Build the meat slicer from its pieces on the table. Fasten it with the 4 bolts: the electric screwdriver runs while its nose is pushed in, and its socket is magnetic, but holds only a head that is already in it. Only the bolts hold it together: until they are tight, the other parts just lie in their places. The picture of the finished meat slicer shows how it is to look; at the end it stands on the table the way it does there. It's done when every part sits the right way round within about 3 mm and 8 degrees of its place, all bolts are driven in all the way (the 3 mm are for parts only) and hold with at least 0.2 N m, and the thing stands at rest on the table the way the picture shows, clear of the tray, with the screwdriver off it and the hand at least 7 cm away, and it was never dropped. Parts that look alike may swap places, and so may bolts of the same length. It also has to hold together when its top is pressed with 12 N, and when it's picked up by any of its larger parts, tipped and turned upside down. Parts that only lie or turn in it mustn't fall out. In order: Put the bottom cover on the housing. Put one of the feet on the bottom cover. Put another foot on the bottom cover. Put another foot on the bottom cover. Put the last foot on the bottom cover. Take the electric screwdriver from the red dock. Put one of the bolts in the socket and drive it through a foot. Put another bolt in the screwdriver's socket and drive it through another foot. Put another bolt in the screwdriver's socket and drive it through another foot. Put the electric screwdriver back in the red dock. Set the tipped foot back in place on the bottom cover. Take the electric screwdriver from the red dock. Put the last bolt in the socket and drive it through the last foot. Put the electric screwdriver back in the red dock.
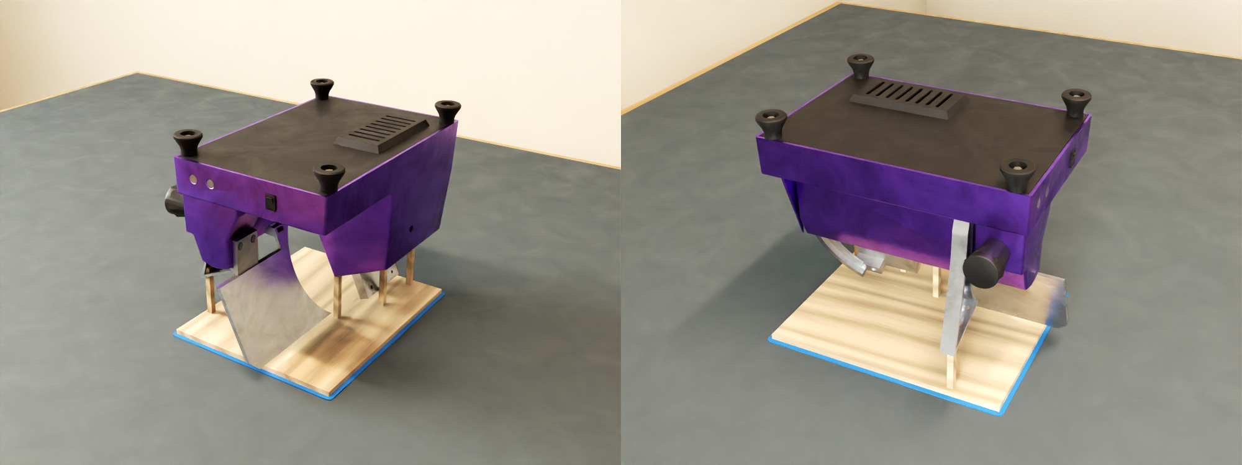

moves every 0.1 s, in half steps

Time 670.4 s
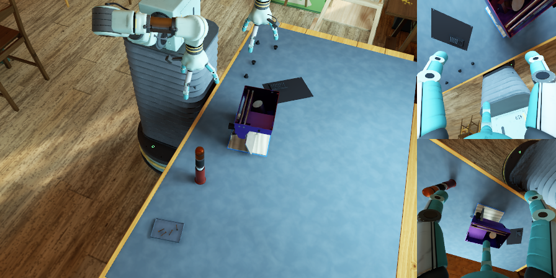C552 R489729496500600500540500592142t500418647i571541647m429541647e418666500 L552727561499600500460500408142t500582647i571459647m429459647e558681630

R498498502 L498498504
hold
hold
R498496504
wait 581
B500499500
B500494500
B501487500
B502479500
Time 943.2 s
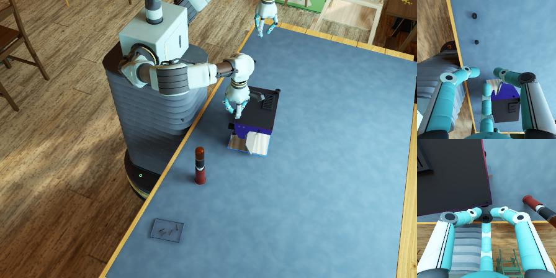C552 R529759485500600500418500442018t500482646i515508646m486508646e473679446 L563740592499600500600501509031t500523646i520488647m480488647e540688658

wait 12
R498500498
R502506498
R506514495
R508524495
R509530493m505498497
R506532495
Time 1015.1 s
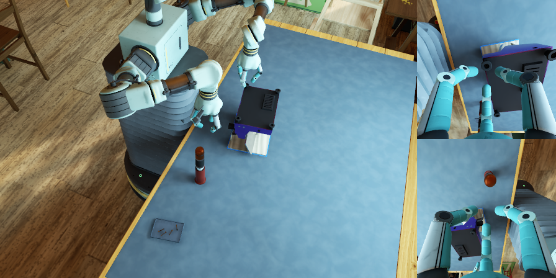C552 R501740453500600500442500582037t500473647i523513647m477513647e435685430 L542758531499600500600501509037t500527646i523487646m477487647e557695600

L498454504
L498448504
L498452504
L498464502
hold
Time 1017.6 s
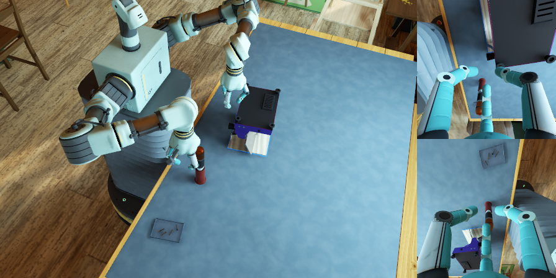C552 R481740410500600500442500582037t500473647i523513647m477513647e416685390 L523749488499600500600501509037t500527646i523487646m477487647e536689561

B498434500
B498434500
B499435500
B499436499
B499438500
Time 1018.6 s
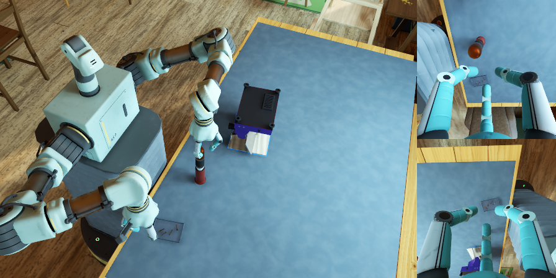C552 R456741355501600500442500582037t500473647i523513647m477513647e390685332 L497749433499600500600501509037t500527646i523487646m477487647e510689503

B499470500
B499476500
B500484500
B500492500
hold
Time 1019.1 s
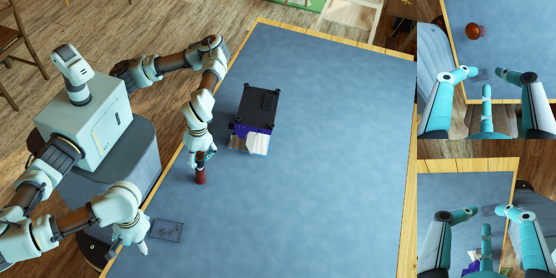C552 R451741345500600500442500582037t500473647i523513647m477513647e385685322 L493749423499600500600501509037t500527646i523487646m477487647e505689493

hold
hold
hold
hold
hold
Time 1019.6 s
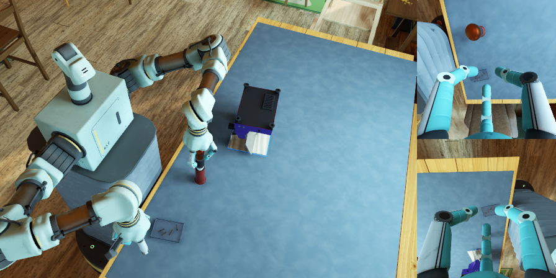C552 R451740345500600500442500582037t500473647i523513647m477513647e385685322 L493749423499600500600501509037t500527646i523487646m477487647e505689492

hold
hold
hold
hold
hold
hold
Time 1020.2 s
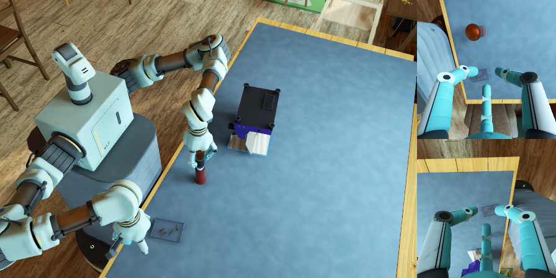C552 R451740346500600500442500582037t500473647i523513647m477513647e385685322 L493749423499600500600501509037t500527646i523487646m477487647e505689493

hold
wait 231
Lt500502500i502499500m498499500
L499496508496500500500
L499492516490502501500t500503500i503498500m497498500
L501488530480502502500t500507500i506497500m494497500
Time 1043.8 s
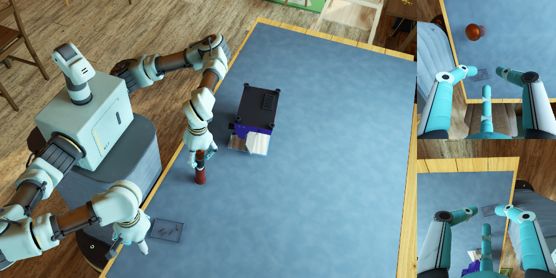C552 R451740345500600500442500582037t500473647i523513647m477513647e385685322 L493749424499600498600501509041t500529646i525486646m475486647e505690494

L500484542468504503500t500503500i503498500m497498500
L499478556458504504500t500510500i508495500m492495500
L500474564450506502500t500503500i503498500m497498500
L500472568446504503500t500510500i509495500m491495500
L500474570446506503500t500503500i503498500m497498500
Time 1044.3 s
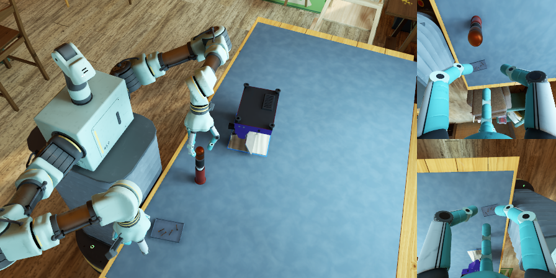C552 R451740346500600500442500582037t500473647i523513647m477513647e385685322 L493745433497595470600504505060t500538647i533481647m467481647e507698519

L498478572444506503500t500510500i509495500m491495500
L499484574444506503500t500503500i503498500m497499500
L498498570444504501500t500510500i509495500m491495500
L498514566444504501500t500503500i503498500m497498500
L499534558442504501500t500510500i509495500m491495500
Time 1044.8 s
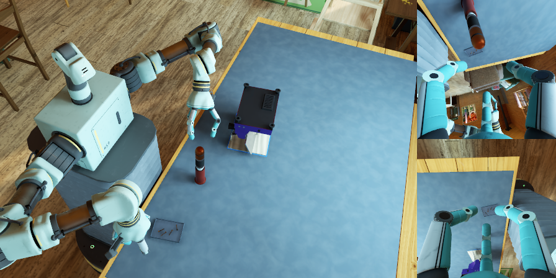C552 R451740346500600500442500582037t500473647i523513647m477513647e385685322 L493742446494576436600506499082t500549647i542476647m458476647e499716551

L498548550442506501500t500503500i503498500m497498500
L498560544442504501500t500510500i509495500m491495500
L497562538442504499500t500503500i503498500m497498500
L499558534448502499500t500510500i509495500m491495500
L501550530454500498500t500516500i514492500m486492499
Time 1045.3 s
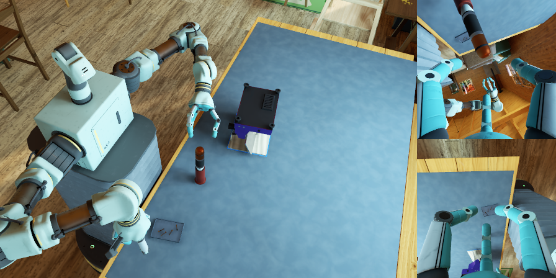C552 R451740346500600500442500582037t500473647i523513647m477513647e385685322 L492753454491545411600506492101t500559647i551471647m449471647e479732574

L502546528458500500500t500509500i502499499m498499499
L504544524462500499500t500504499i504498499m496497499
L504542522464498499500t500508500i509495500m491495500
L502540520466498497500t500506500i507496500m493496500e479532510
L499548516466498497500t500502500i504498500m496498500
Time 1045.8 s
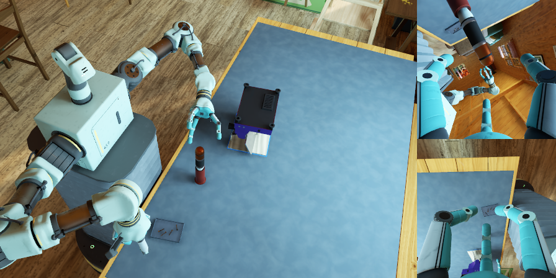C552 R452740346500600500442500582037t500473647i523513647m477513647e385685322 L493761458491521403600504491131t500574647i563464647m437464647e471736580

L497560510466500497500t500503500i502499500m498499500
L496572498470498499500t500507500i507496500m493496500
L497574488478498498500
L496564482486498499500
L494548482
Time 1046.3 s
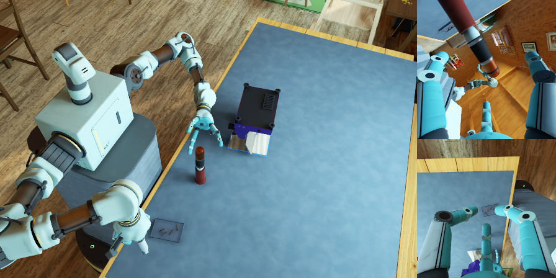C552 R452740346500600500442500582037t500473647i523513647m477513647e385685322 L493775458492501400600501492142t500582647i571459647m429459647e471750577

L495530486
hold
hold
hold
hold
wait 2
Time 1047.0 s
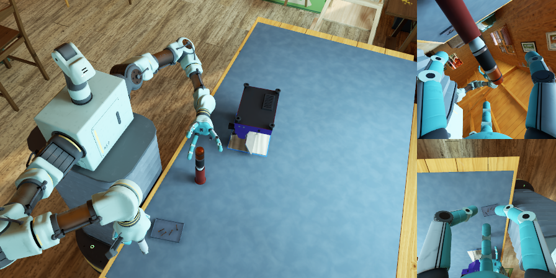C552 R452740346500600500442500582037t500473647i523513647m477513647e385685322 L493779456492500400600501492142t500582647i571459647m429459647e471754576

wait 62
L498498498
L497498492
L494498480
L493498463
L491498443
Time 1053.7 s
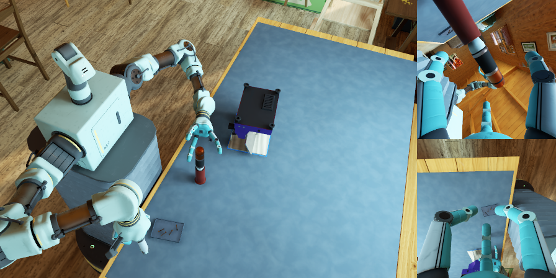C552 R451740346500600500442500582037t500473647i523513647m477513647e385685322 L492779452492500400600501492142t500582647i571459647m429459647e472756574

L489498427
L491498418
L491500417
L491500420
L492500430
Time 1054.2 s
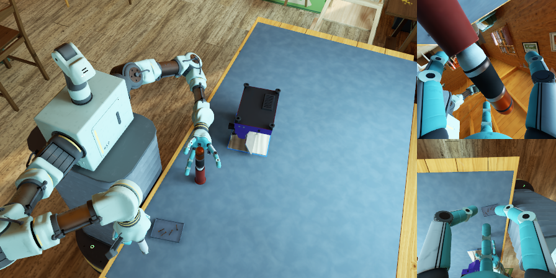C552 R452740346500600500442500582037t500473647i523513647m477513647e385685322 L491779436492499400600501492142t500582647i571459647m429459647e479766564

L495500442
L498498454
L499498464
L499498470
L500498476
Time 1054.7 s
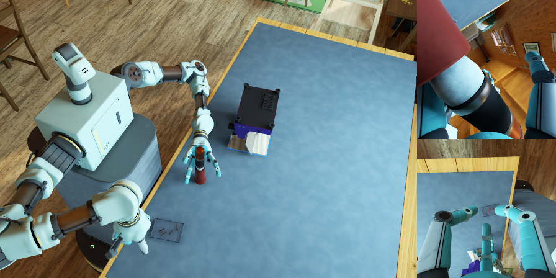C552 R451740346500600500442500582037t500473647i523513647m477513647e385685322 L491780427492500400600501492142t500582647i571459647m429459647e485770556

L498498480
L499498486
hold
hold
hold
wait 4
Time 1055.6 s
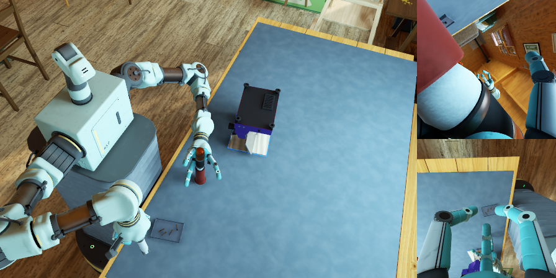C552 R451740346500600500442500582037t500473647i523513647m477513647e385685322 L491780425492500400600501492142t500582647i571459647m429459647e486770553

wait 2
Lt500496502i498501501m502501501
Lt500475508i489505505m511506505
Lt500443509i469515510m530518510
Lt500417497i450525508m548529508
Lt500414476i453523503m545527503
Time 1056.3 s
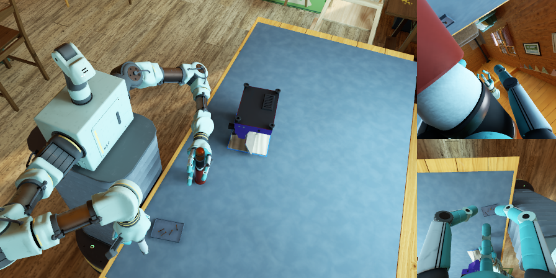C552 R451740346500600500442500582037t500473647i523513647m477513647e385685322 L491780425492500400600501492069t500525657i544472656m455475656e486770553

Lt500444476
Lt500472482i485508498
Lt500480485i491508498m509509498
Lt500477483i493509498m508510498
Lt500477482i493510498m508511498
Lt500476480i493510498m508512498
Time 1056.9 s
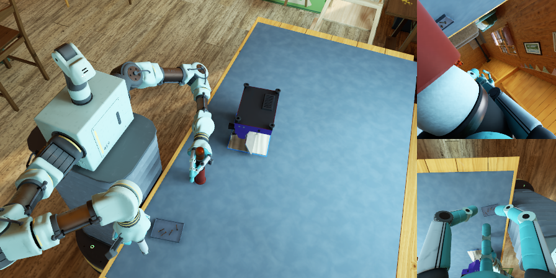C552 R451740346500600500442500582037t500473647i523513647m477513647e385685322 L491779424491499400600500491026t500485644i515482656m481484656e486770553

Lt500473478i493511498m509513497
Ri501500500 Lt500472476i496510499m508513497
Rt500493502i506503502m494504502 Lt500472475i496511499m508514497
Rt500476505i521512504m479512504 Lt500472474i494512498m506514497
Rt500461504i536521503m464521503 Li492514497m506514498
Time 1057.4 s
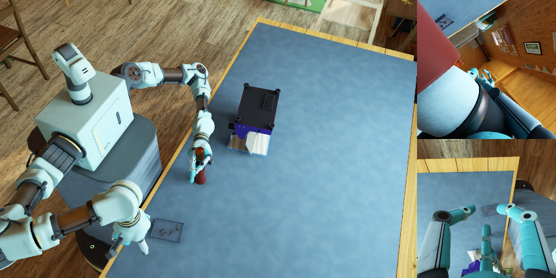C552 R451740346500600500442500582046t500468648i527515648m474515648e385685322 L491779424491499400600500491027t500483642i517482657m483485656e486771553

Rt500457498i539523498m460523498 Li490516497m505515498
Ri528516495m472516495 Li491516497m507517497
Rt500483495 Lt500472475m512520495
Li489518495m513522494
Rm498501499 Li489519495m512522494
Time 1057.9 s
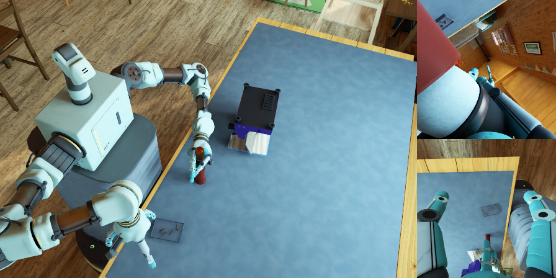C552 R451740346500600500442500582142t500418647i570540647m430540647e385685322 L491779424491499400600500491022t500487645i515483656m483487656e486771553

Rt500499500 Lt500468472i491518495m510522494
Rt500501500 Li494517496m509521494
Lt500470473i495517496m509521494
Li495517496
Li495517496m509520494
Lt500472474i494517496
Lm508521494
Lt500472474i495516497
Lt500474476i496516497
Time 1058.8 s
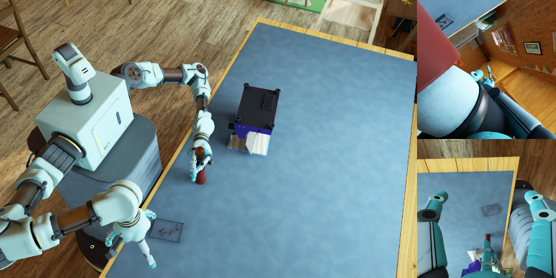C552 R451740346500600500442500582142t500418646i570541647m430541647e385685322 L491779424491499400600500491018t500480640i510489654m486492655e486771553

Li497515498
Lt500475477i497516497m508520495
Li496516497
Li494518497m509521494
Li493519496m508521494
Li493519496m511523493
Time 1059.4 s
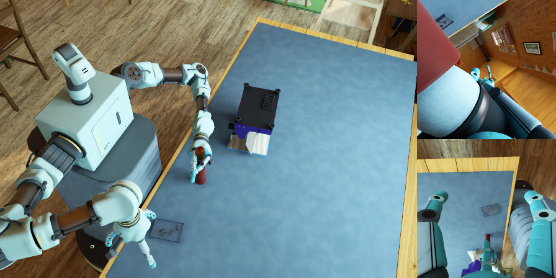C552 R451740346500600500442500582142t500418646i570541647m430541647e385685322 L491779424491499400600500491025t500481641i516485656m482490657e486771553

Lm511523493
Lt500474477m510522493
Li493519495m511523493
Li492520495m509522493
Li492520495m509522493
Li494519495m508521493
Li492520494m509522492
Lt500470474i494520494m508522492
Li492521493m507521493
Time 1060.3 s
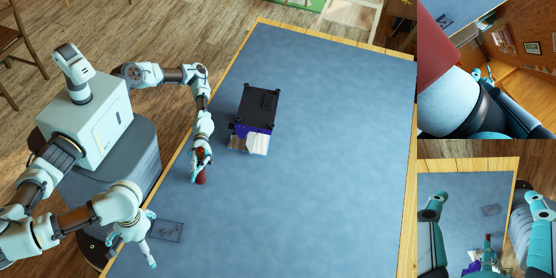C552 R451740346500600500442500582142t500418646i570541647m430541647e385685322 L491779424491499400600500491018t500485644i514486656m486492656e486771553

Li496519494
Li496518494m502518493
Lm502519493
Li498516496m502518493
Lt500469473i498516496m501518495
Lm500517496
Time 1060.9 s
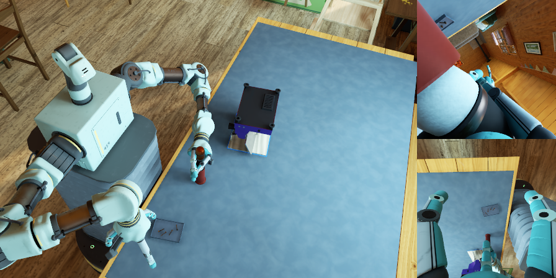C552 R452740346500600500442500582142t500418646i570541647m430541647e385685322 L491780425491499400600500491010t500485644i511489653m491496651e486770553

Li498516497m499516497
Lt500469472
Lm499516497
Lt500469471
Lt500472473i499515498m498516498
Lm497516498
Lt500474475i499515498m498516498
Lt500474475i499516498m498516497
Lm498516498
Lt500474476i500516498m497516498
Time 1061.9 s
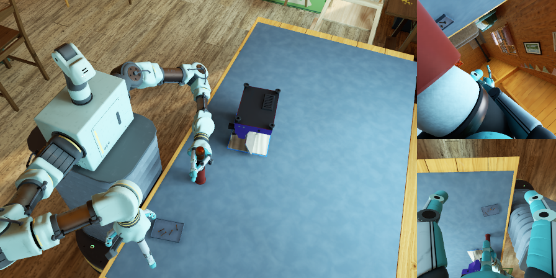C552 R451740346500600500442500582142t500418646i570541647m430541647e385686322 L491780424491499400600500491019t500479639i511489655m486493655e486771553

Li501515498m497516498
Lm498516497
Lt500472474i500516498
Li500516498
Lt500472474m504520496
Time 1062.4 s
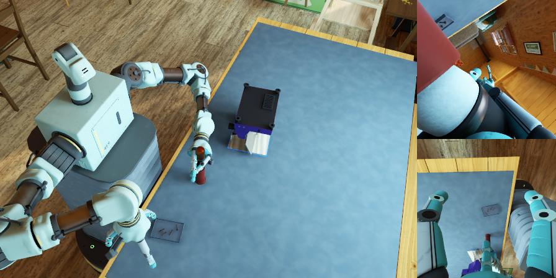C552 R451740346500600500442500582142t500418646i570541647m430541647e385685322 L491779425491499400600500491026t500480640i514487656m479489657e486771553

Lm505520495
Li498518497
Lm505520495
Lt500475477i497518497m505520495
L496498502m505520494
L496496502t500475477m504519495
L496494502t500474477m505520494
L496488502m504519494
L496476502m505520493
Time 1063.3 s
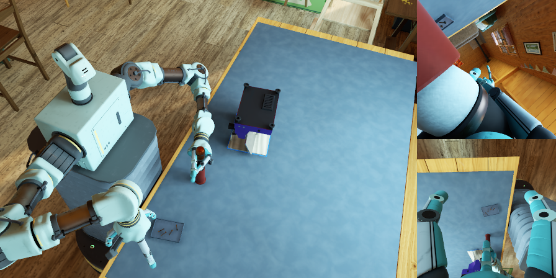C552 R452740346500600500442500582142t500418646i570541647m430541647e385686322 L491779424491499400600500491022t500482642i515486656m482491656e486770553

L496460500m502518494
L500438500m500517494
L502418500m499515495
L500404500m496514497
L498394500t500472475i496519496m493513499
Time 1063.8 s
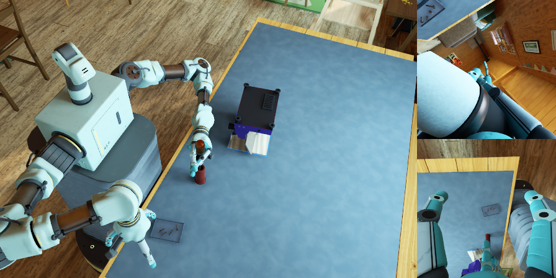C552 R452740346500600500442500582142t500418646i570541647m430541647e385685322 L491767424492499400600501492014t500483642i514486656m492496650e490763553

L496388502m492512500
L501384506i496519496m492512500
L511386509504502498500m492512500
L525388514504504498500m492512500
L542388516502506500500
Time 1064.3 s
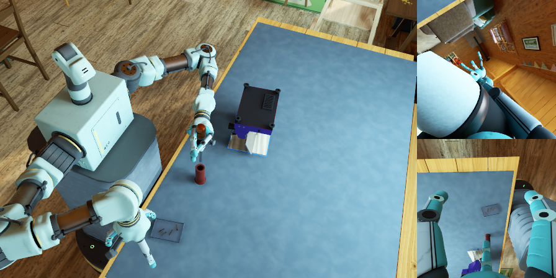C552 R451740346500600500442500582142t500418646i570541647m430541647e385685322 L493745425491500400600500491016t500482642i511488655m487494653e496743555

L554390519502506500500m493513500
L560392521502506500500i499517497
L562394521502506498500
L564392520502506498500i500517497
L562394519502506500500m497515498
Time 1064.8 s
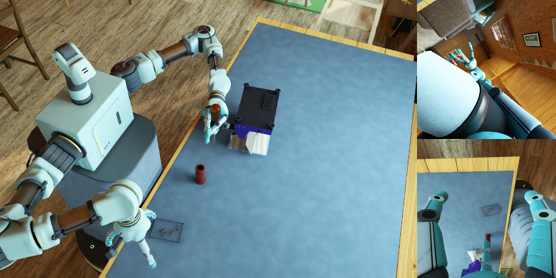C552 R452740346500600500442500582142t500418646i570541647m430541647e385685322 L505724429487500401599501487019t500482642i511488655m483491656e496722556

L556402517502506500500
L548416516i500517497m498515498
L533436513500504500500i501517498m499516498
L521456510i501516498
L509474507
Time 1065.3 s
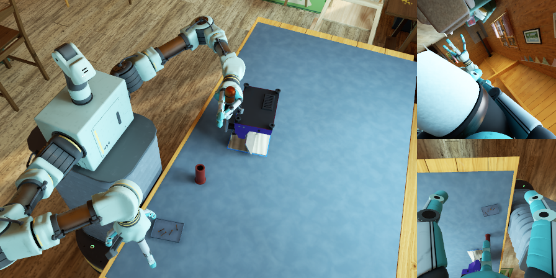C552 R452740346500600500442500582142t500418646i570541647m430541647e385685322 L514709432483500401599501483023t500482642i513488655m480489657e496712555

L502486504t500472475i500517498m500517497
Lm502517497
Lm503518497
Lt500470473i499518497m504518496
Lt500469473m503518496
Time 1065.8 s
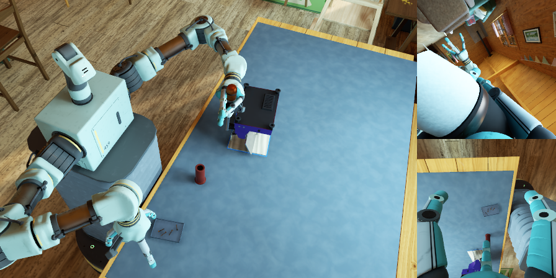C552 R452740346500600500442500582142t500418646i570541647m430541647e385686322 L515707433483499401599501483023t500482641i515487656m481490656e495712555

Lt500470473i498519497m503518496
Li497519496m503518496
Lm503517496
B500501500
Li499518497 B500507500
Li499518497 B500517500
Lm501516496 B501528500
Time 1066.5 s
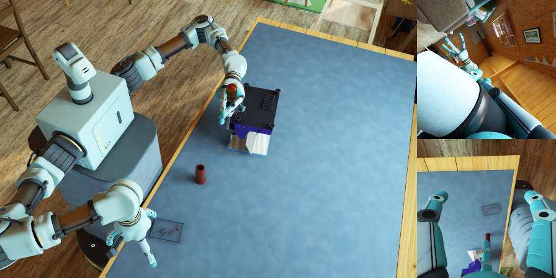C552 R452741347501600501443500582142t500418646i570541647m430541647e386686325 L515707434483500401599501483017t500482642i512488655m486493655e497712558

Li499518497 B501538500
Lm501516497 B501547500
Li500517498m500516497 B501553500
B502559500
Lm499515497 B502563499
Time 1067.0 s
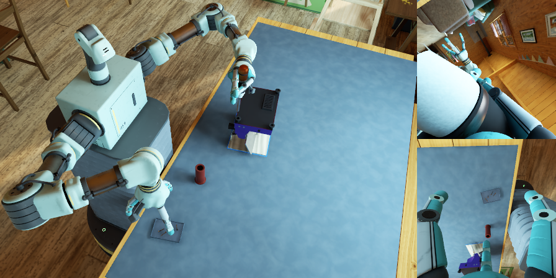C552 R462740369500600500442500582142t500418646i570541647m430541647e397685348 L526707456483499401599501483018t500482642i514487656m487493655e507712581

B502566499
Li496520496m497514498 B501567500
Li495520496 B501566500
L498496504502500498500 B502564500
L496496498 B502560500
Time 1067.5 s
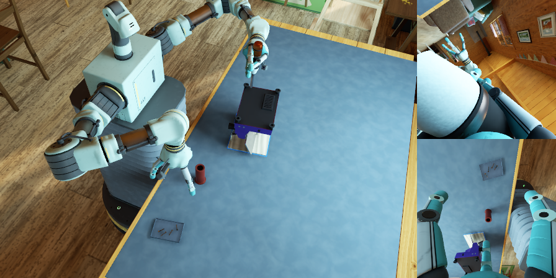C552 R477740401500600500443500582142t500418646i570541647m430541647e412686380 L541707488483499401599501483019t500482642i513487656m486493655e523712613

B501555500
Li498519496 B501548500
B501539500
Li498519496 B501530500
Lt500471474 B500520500
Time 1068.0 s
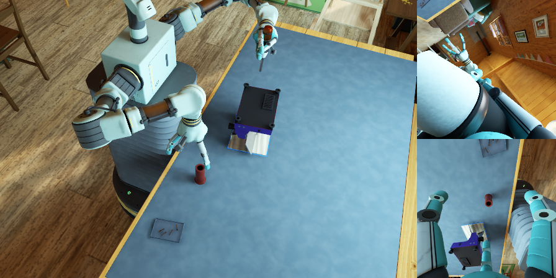C552 R489740426500600500443500582142t500418646i570541647m430541647e422686402 L552707513483499401599500483017t500482642i511489655m486493655e533712635

Li499518497 B500510499
Li499517497m498515498
Lt500468472
Li499516497
Lt500469472
